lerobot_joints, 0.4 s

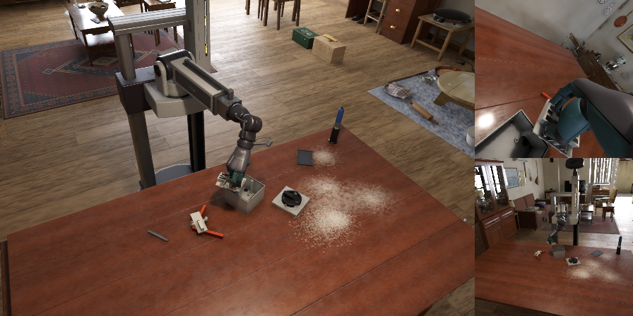R joints -13 86 44 -36 -73 70, 635 34 941, -2 -3 -100, 63 -78 1, 33, tips 15 25 122, 24 73 123, 7 73 123, -8 29 64, -17 31 57. Torso joints 678. Base. Camera 1480 -469 1919, -65 38 -66, 47 88 3
{"j1.pos": -12.7, "j2.pos": 86.0, "j3.pos": 43.5, "j4.pos": -35.7, "j5.pos": -72.8, "j6.pos": 69.8, "grip.pos": 35, "thumb_x.pos": 14.8, "thumb_y.pos": 25.0, "thumb_z.pos": 121.6, "index_x.pos": 23.6, "index_y.pos": 72.8, "index_z.pos": 123.0, "middle_x.pos": 6.7, "middle_y.pos": 73.1, "middle_z.pos": 122.6, "ring_x.pos": -7.7, "ring_y.pos": 28.7, "ring_z.pos": 64.0, "little_x.pos": -17.0, "little_y.pos": 30.6, "little_z.pos": 56.9, "t1.pos": 677.9, "forward.pos": 0.0, "left.pos": 0.0, "turn_left.pos": 0.0}

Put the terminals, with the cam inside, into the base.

{"j1.pos": -17.3, "j2.pos": 84.3, "j3.pos": 63.8, "j4.pos": -37.1, "j5.pos": -78.9, "j6.pos": 80.0, "grip.pos": 19, "thumb_x.pos": 18.3, "thumb_y.pos": 54.8, "thumb_z.pos": 109.8, "index_x.pos": 22.2, "index_y.pos": 56.7, "index_z.pos": 119.7, "middle_x.pos": 5.4, "middle_y.pos": 57.8, "middle_z.pos": 117.4, "ring_x.pos": -7.7, "ring_y.pos": 28.5, "ring_z.pos": 63.4, "little_x.pos": -16.1, "little_y.pos": 30.7, "little_z.pos": 58.1, "t1.pos": 677.9, "forward.pos": 0.0, "left.pos": 0.1, "turn_left.pos": 0.0}
